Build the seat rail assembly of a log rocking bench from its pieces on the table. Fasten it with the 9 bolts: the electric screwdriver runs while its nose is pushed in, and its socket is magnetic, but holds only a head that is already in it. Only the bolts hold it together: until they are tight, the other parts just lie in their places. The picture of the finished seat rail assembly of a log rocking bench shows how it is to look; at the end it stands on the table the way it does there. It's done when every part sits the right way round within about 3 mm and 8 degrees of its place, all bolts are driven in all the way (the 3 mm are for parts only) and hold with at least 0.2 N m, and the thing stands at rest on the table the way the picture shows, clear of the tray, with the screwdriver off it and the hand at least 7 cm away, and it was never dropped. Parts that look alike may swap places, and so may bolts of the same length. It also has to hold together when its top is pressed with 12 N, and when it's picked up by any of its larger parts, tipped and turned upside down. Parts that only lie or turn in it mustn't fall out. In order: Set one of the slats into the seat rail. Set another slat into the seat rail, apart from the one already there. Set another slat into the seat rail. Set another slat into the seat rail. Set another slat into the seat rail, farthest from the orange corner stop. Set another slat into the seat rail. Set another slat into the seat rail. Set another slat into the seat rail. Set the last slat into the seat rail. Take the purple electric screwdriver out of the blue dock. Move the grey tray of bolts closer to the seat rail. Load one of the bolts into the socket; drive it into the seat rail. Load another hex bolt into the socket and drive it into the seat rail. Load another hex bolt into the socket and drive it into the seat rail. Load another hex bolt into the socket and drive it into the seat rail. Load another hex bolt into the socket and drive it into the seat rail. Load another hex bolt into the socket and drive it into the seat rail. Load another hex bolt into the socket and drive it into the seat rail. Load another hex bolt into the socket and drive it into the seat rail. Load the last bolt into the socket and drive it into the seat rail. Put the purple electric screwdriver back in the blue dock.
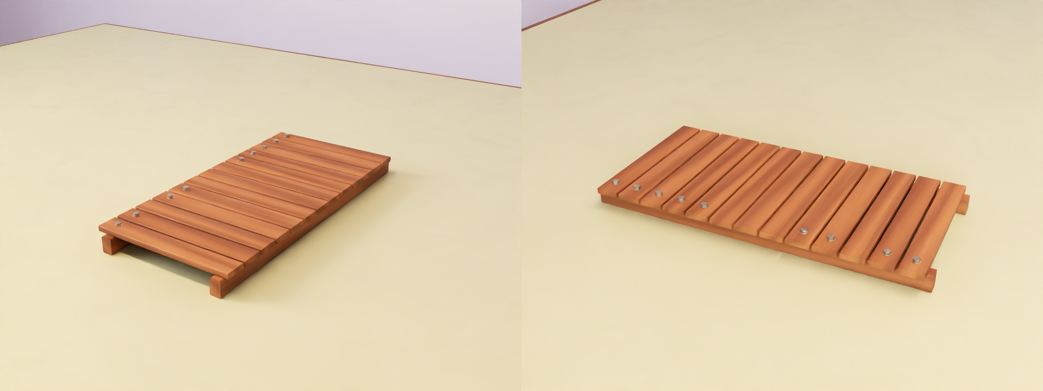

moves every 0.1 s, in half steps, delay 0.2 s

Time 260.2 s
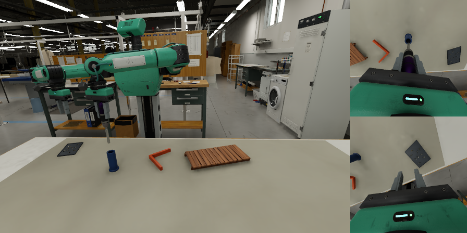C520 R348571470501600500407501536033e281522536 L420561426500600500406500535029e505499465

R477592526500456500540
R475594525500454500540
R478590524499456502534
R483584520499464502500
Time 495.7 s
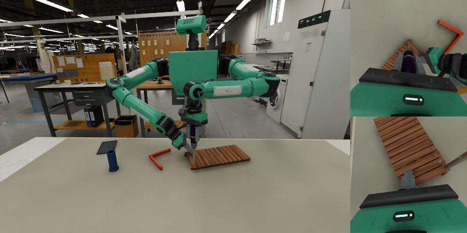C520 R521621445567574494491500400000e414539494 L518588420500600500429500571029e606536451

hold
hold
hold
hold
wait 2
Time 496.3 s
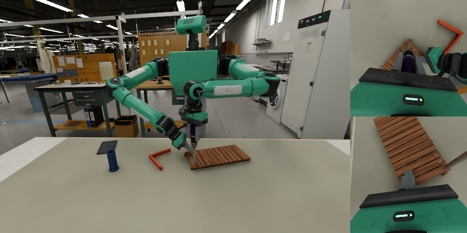C520 R521621445567574494491500400000e414539494 L518588420500600500429500571029e606535451

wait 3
L499500502
L499504502
L502504501
Le500496500
L503504499
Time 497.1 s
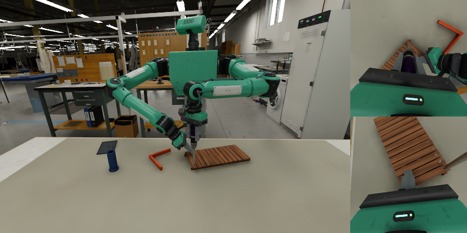C520 R521621445567574494491500400000e414539494 L518588420500600500429500571029e606536451

L502504501
L502506501
hold
hold
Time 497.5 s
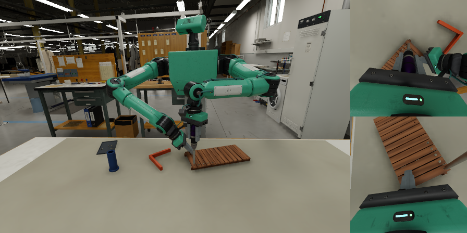C520 R521621445567574494491500400000e415539494 L518588420500600500429500571029e606535451

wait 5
L502500501
L502494501
L502494501
L500492500
hold
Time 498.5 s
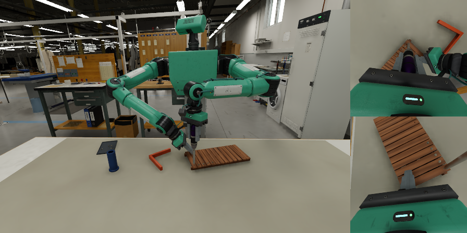C520 R521621445567574494491500400000e414539494 L518588420500600500429500571029e606535451

hold
hold
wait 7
L501502503
L501504503
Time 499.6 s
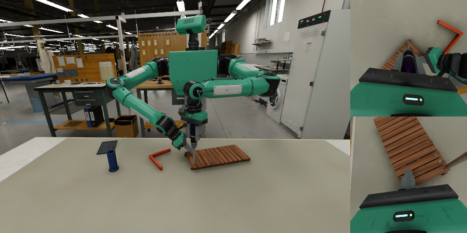C520 R521621445567574494491500400000e414539494 L518588420500600500429500571029e606535451

L502504501
L502502501
hold
L502500501
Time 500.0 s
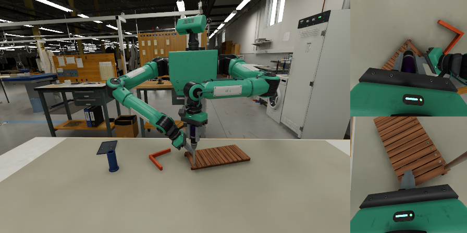C520 R521621445567574494491500400000e414539494 L518589420500600500429500571029e606535451

L502500501
hold
hold
hold
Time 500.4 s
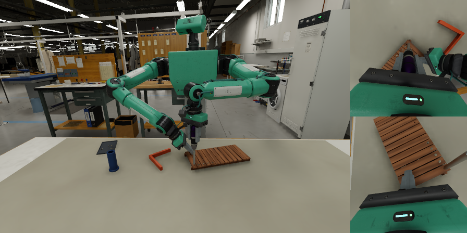C520 R521621445567574494491500400000e414539494 L519589420500600500429500571029e606536451

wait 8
L501504503
L501510503
L502512501
L502514501
hold
hold
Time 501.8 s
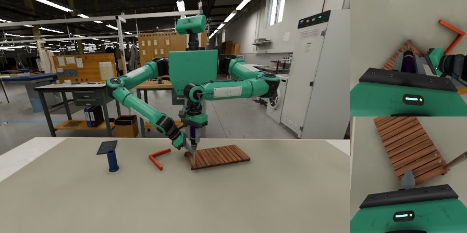C520 R521621445567574494491500400000e415539494 L518590420500600500429500571029e606536451

L502510501
hold
hold
L502510501
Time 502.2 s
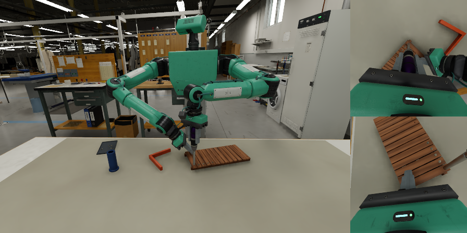C520 R521621445567574494491500400000e415539494 L518591420500600500429500571029e606537451

L502512501
hold
hold
hold
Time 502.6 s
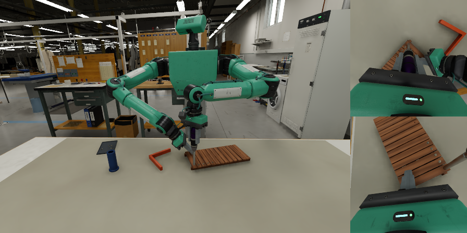C520 R521621445567574494491500400000e415539494 L518591420500600500429500571029e606537451

hold
L502512501
hold
hold
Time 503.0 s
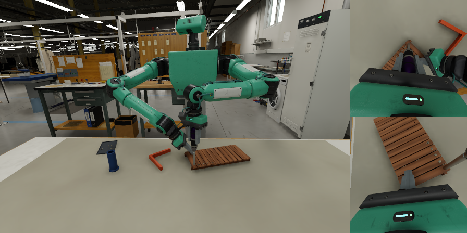C520 R521621445567574494491500400000e415539494 L518592420500600500429500571029e606537451

hold
hold
hold
hold
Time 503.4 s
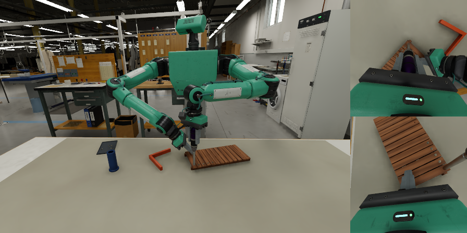C520 R521621445567574494491500400000e415539494 L518592420500600500429500571029e606537451

L502512501
hold
hold
hold
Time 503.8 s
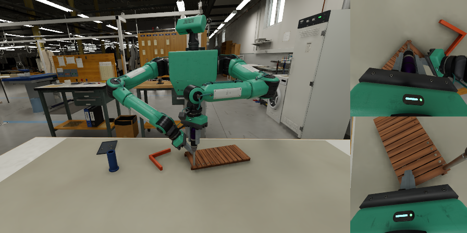C520 R521621445567574494491500400000e415539494 L518592420500600500429500571029e606537451

hold
hold
L502512501
hold
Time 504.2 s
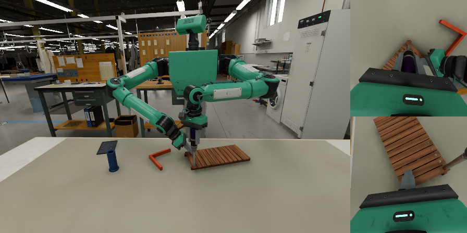C520 R521621445567574494491500400000e415539494 L518592420500600500429500571029e606537451

hold
hold
hold
hold
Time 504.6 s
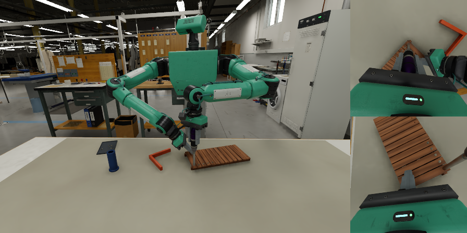C520 R521621445567574494491500400000e415539494 L518592420500600500429500571029e606537451

L502512501
hold
hold
hold
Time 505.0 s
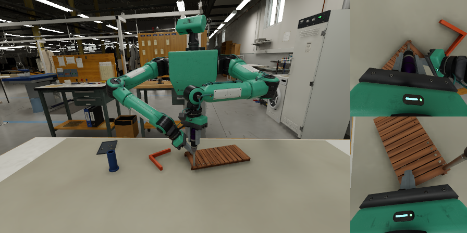C520 R521621445567574494491500400000e415539494 L518592420500600500429500571029e606537451

hold
hold
hold
hold
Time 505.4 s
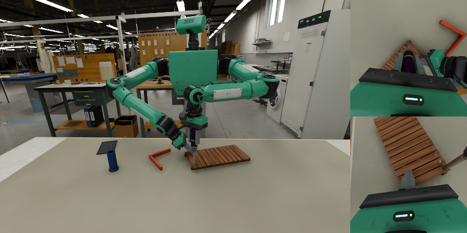C520 R521621445567574494491500400000e415539494 L518592420500600500429500570029e606537451

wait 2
Le462666550
hold
L504510500
L506502499
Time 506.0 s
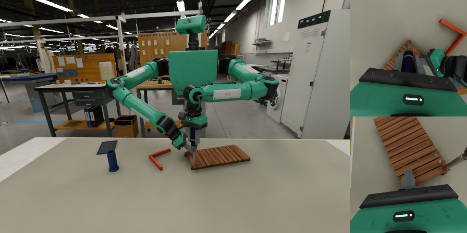C520 R521621445567574494491500400000e415539494 L518592420503600499430503572029e601554456

L502496501
L501494503e505486496
L501490503e507476493
L502484501
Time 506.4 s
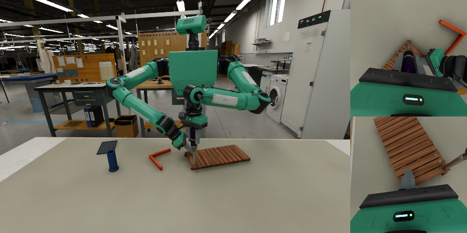C520 R521621445567574494491500400000e415539494 L518591420500600500429500571029e602556457

L501472503e501478491
L501464503e503468488
L502472501
hold
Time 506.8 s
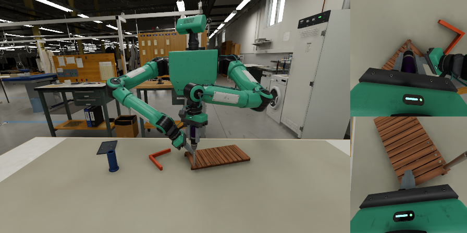C520 R521621445567574494491500400000e415539494 L518588420500600500429500570029e603551455

hold
hold
hold
hold
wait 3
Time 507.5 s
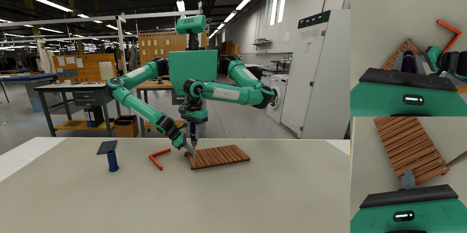C520 R521621445567574494491500400000e415539494 L519586420500600500429500571029e603550454

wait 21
R501506503 L499494502
R501498503 L500486500
R496482502 L502476501e499482494
R491462504 L502470501
R478444505501502503500 L501466503e504466490
R460436511504508505500e469440512 L501466503e503462488
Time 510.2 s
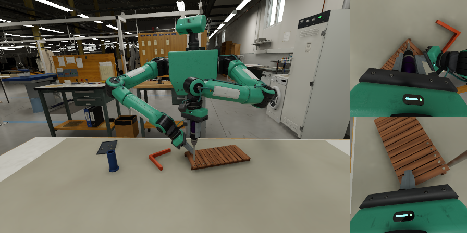C520 R520618445566574494491500400000e413536494 L519582420500600500429500571029e603547454

R436442517508514510509 L502460501e502460489
R412462521511518512500 L501456503e502456489
R395482524513520513500 L501452503e501454491
R389496527512522515500 L499450502e498456492
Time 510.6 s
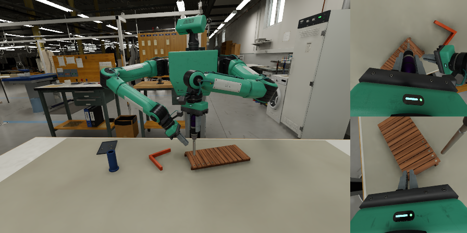C520 R508607448561579492482504402008e404522499 L519575420500600500429500571029e604538451

R390500528514526516500 L499452502e500452493
R393502528516528517500 L502458504e501456494
R392500527516530517500 L503460502
R392502527516532517500 L502466504e498472496
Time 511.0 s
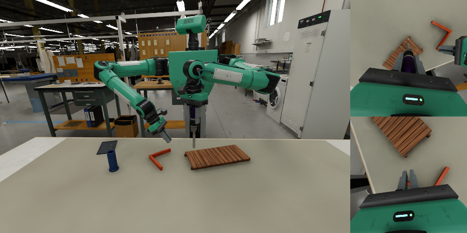C520 R484606453551585490463511408008e393514510 L518565420500600500429500570029e605529450

R392502527516534517500e460498560 L501470503e499470497
R390502526517534518500 L502474501e499470497
R390500526516536519500e463510564 L503480502
R390500528514538518500 L503490502
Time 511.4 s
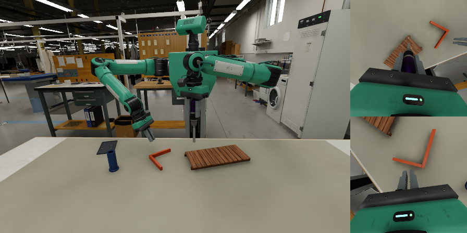C520 R460607458538592489440515421008e384511524 L518559420500600500429500571029e605522449

R390498528513538517500
R392502530514538516500
R389498527514538516500e479512557
R389500527514538516500
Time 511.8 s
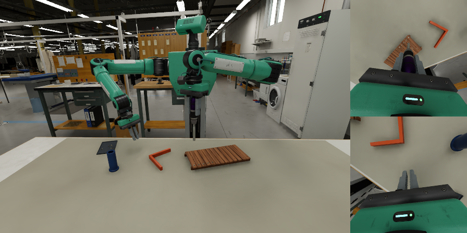C520 R437607464524597490419514443008e377512539 L518558420500600500429500570029e606520449

R390500528513538517500
R393498528511536516500
R392498527510534514500
R392502527509532512500
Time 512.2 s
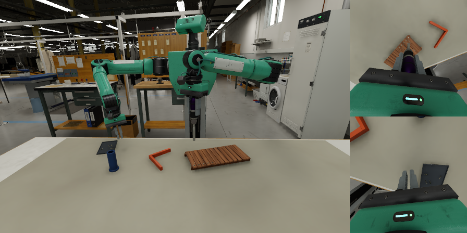C520 R413607470510599495405508469008e374513551 L518558420500600500429500571029e606520449

R397508526507530511500
R411522525507526511500
R437534518505518508500
R468542510504510505500
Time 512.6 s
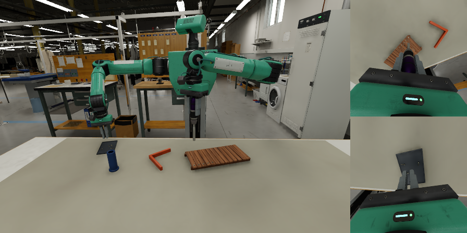C520 R391610475502600499400502490008e372515558 L518558420500600500429500570029e606520449

R491536504501504503500
R501518503 L503496502
R503502502
hold
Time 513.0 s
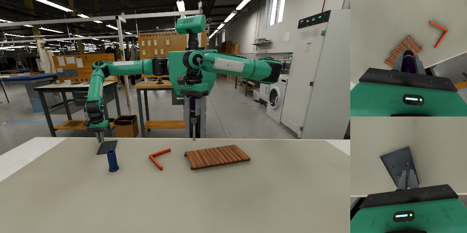C520 R386618476500600500400500495008e373517557 L518558420500600500429500570029e606520449

hold
R502498501
hold
hold
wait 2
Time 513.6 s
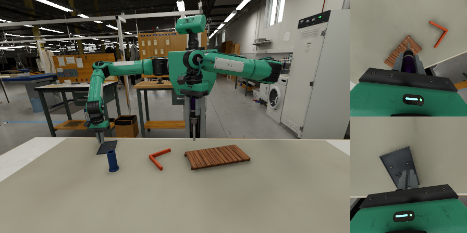C520 R387617476500600500400500495008e373517557 L518558420500600500429500570029e606520449

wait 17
R502506501
R502524501500502500500
R502534501499504502500
R500532500
R502522501
R502510501
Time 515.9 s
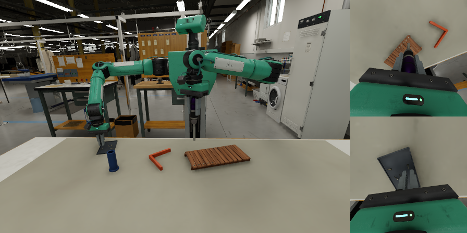C520 R386623476500600500400500497008e373519554 L518558420500600500429500570029e606520449

hold
hold
hold
hold
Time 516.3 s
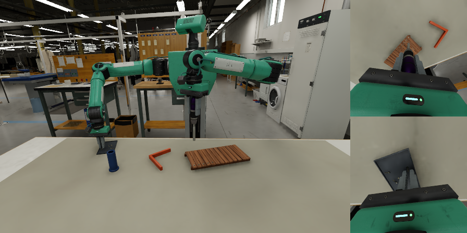C520 R386625476499600500400499497008e373519553 L518558420500600500429500570029e606520449

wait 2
R503500502
R503502502
R503504502501500498500
R502504501
R502502501
hold
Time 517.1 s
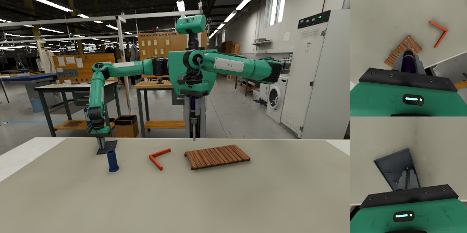C520 R387627476500600500400500497008e373520553 L518558420500600500429500570029e606520449

R502498501499500502503
R502498501499500502503
R502498501500500500496
hold
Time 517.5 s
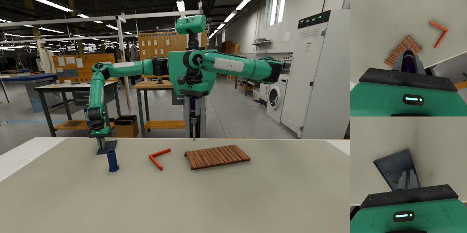C520 R386627476500600500400500497011e373520552 L518558420500600500429500570029e606520449

hold
R503496499
R502496497
R503496495
